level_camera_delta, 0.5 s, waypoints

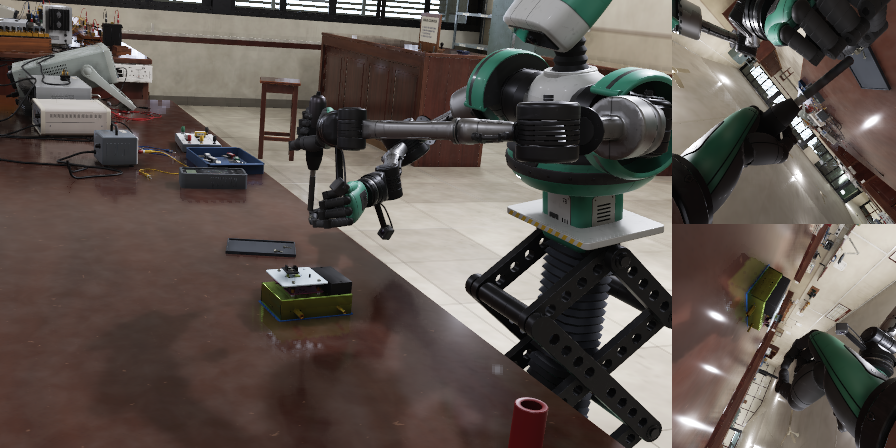R -23 422 1583, -95 24 -19, 20 -2 -98, 0, tips 18 40 106, 19 52 108, 6 44 64, -10 42 57, -22 42 52. L -75 265 1607, -87 10 48, -49 -15 -86, 0, tips 35 -64 103, 20 -39 66, 5 -38 66, -9 -34 62, -22 -32 59. Base. Camera 540, 2 26 97, 100 -8 0

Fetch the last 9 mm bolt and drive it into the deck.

R499496499500496500500t500503498i500496497m500500500r500500500l500500500 L500499500500500499500t500499499i500494492m500493493r499492493l500493490 B500500500
